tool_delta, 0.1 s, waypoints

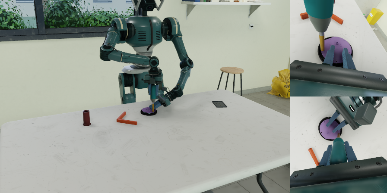R 61 583 1671, 0 100 0, 97 0 -25, 33. L 54 698 1713, -85 47 -24, -27 0 96, 24. Base. Camera 1491, 0 34 94, 100 -1 0

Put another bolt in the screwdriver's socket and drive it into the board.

R500500495500500502482 L492500502500498500500 B500500500
